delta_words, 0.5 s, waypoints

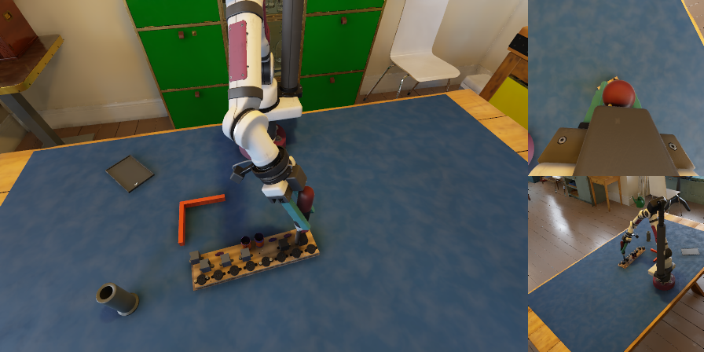R 76 455 266, 46 87 -16, -33 0 -94, 31. Camera 614, -2 77 64, 100 3 0

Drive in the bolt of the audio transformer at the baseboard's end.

R down 3 near 1 tipaway 0 close 31
